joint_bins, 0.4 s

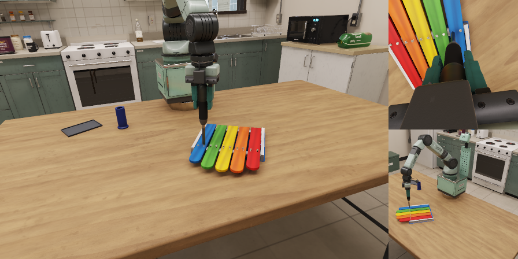R joints 20 43 19 98 -20 42 43, 503 -91 179, 0 0 -100, -57 -82 0, 34. Camera 1168 -337 431, -86 28 -43, 32 95 -4

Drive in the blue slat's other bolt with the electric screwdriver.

127 130 127 128 127 126 128 66
